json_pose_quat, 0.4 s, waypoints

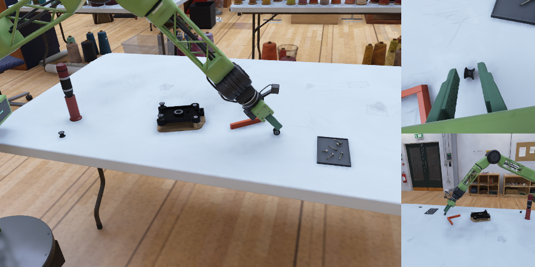R 1167 43 36, 62 17 -77, 26 -97 0, 32. Base. Camera 946 -993 653, -3 85 -52, 100 0 -7
{"arm": {"position": [1.167, 0.043, 0.036], "rotation": [0.044, -0.931, -0.124, -0.339], "gripper": 0.032}, "base": [0.000, 0.000, 0.000]}

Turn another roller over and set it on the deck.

{"arm": {"position": [1.168, 0.041, 0.036], "rotation": [0.152, -0.874, -0.317, -0.335]}}
